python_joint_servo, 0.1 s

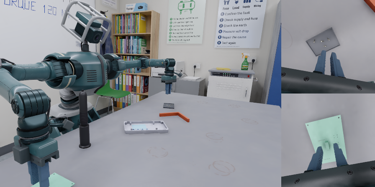R joints 110 76 -121 69 -81 81 -97, 435 -590 49, 0 0 -100, 100 -3 0, 28. L joints 103 76 -98 105 -86 93 7, 414 398 107, 0 0 -100, -37 -93 0, 13. Torso joints 263. Base. Camera 856 -839 379, -46 86 -22, 88 48 2
right.servo_j([1.921, 1.319, -2.113, 1.199, -1.421, 1.415, -1.693])
right.gripper.move(0.028)
left.servo_j([1.791, 1.329, -1.710, 1.833, -1.497, 1.626, 0.127])
left.gripper.move(0.013)
torso.move(0.263)
base.move(0.000, 0.000, 0.000)

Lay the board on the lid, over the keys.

right.servo_j([1.921, 1.319, -2.113, 1.199, -1.421, 1.415, -1.694])
left.servo_j([1.790, 1.362, -1.700, 1.803, -1.503, 1.640, 0.014])
